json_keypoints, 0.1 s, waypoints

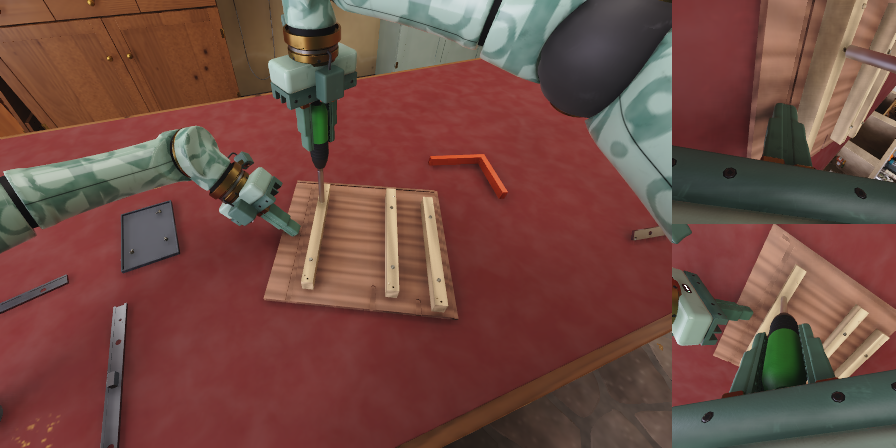R 619 -36 940, 0 0 -100, 50 -87 0, 30. L 569 26 782, -20 -66 -72, -21 -69 70, 0. Base. Head -8 50. Camera 217 -10 1205, 64 -9 -77, -13 -99 0
{"right": {"points": [619.6, -35.6, 1060.2, 606.8, -14.3, 940.2, 631.8, -57.6, 940.3]}, "left": {"points": [593.4, 105.5, 868.7, 566.9, 18.8, 789.4, 571.2, 32.6, 775.5]}, "base": [0.0, 0.0, 0.000], "head": [-0.133, 0.874]}

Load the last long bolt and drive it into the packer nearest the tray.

{"right": {"points": [620.4, -35.8, 1055.4, 609.9, -18.4, 935.5, 630.1, -53.3, 935.4]}, "left": {"points": [593.4, 105.0, 865.4, 566.5, 18.9, 785.7, 570.8, 32.7, 771.9]}, "base": [0.0, -0.1, -0.001], "head": [-0.131, 0.874]}
